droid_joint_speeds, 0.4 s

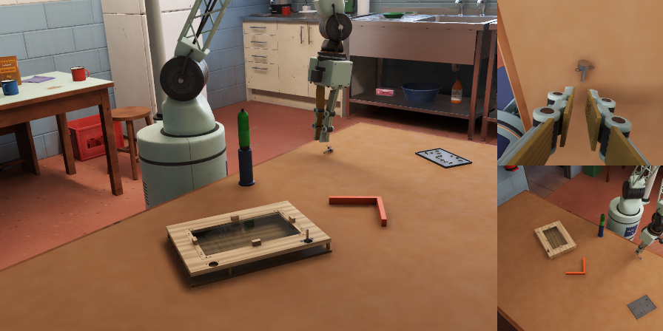R joints 20 24 140 -12 23 158, 430 -177 70, -15 -3 -99, 23 -97 0, 18. Torso joints 5. Base. Camera -254 -1656 574, 26 90 -35, 95 -30 -5

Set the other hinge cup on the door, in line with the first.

[0.00, 0.04, 0.00, 0.00, -0.04, 0.01, 0.90, 0.000, 0.000, 0.000, 0.000]
